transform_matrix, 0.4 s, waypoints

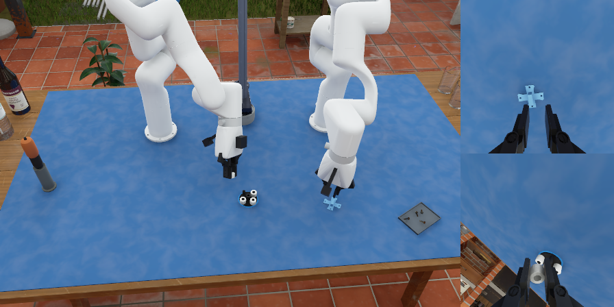R 366 -81 88, 51 -4 -86, -65 63 -42, 20. L 466 235 82, 0 0 -100, -57 -82 0, 24. Camera 1238 -153 1045, -70 6 -71, 8 100 0
right matrix: -0.563 -0.651 0.510 0.366 -0.772 0.635 -0.042 -0.081 -0.296 -0.417 -0.859 0.088; gripper: 0.020
left matrix: 0.818 -0.575 -0.001 0.466 -0.575 -0.818 -0.004 0.235 0.001 0.004 -1.000 0.082; gripper: 0.024

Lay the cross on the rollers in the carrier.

right matrix: -0.680 -0.460 0.572 0.382 -0.587 0.808 -0.048 -0.040 -0.440 -0.368 -0.819 0.055; gripper: 0.000
left matrix: 0.876 -0.482 0.001 0.466 -0.482 -0.876 0.004 0.250 -0.001 -0.004 -1.000 0.051
